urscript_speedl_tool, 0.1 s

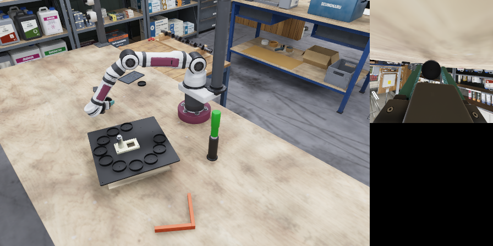R -412 777 1189, -3 43 90, -100 -1 -2, 51. Camera 810, 0 61 79, 100 -1 0

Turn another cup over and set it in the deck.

speedl(in_tool([-0.037, -0.036, -0.083, -0.03, 0.27, -0.10]), a=5)
rq_move(106)
